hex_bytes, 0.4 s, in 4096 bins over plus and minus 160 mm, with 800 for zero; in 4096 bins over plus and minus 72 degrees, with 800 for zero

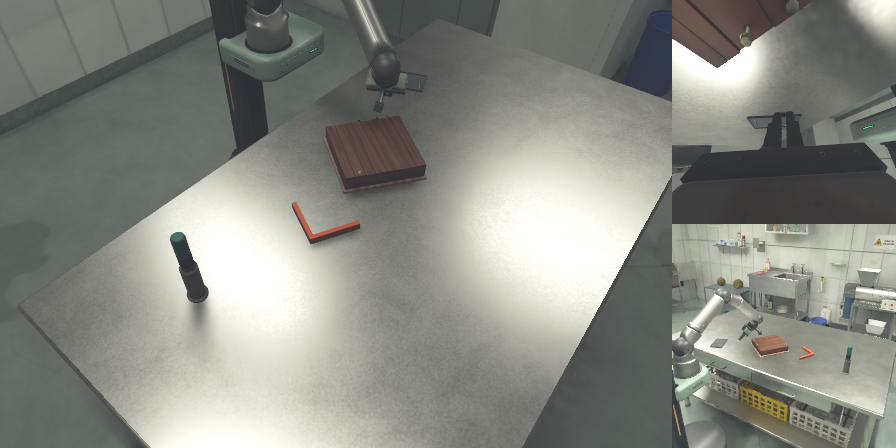R 160 863 1297, 13 76 63, -98 0 21, 6. Base. Camera 933, 0 75 66, 100 0 0

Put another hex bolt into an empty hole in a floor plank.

B487F44837FA9D27FAF10800800800
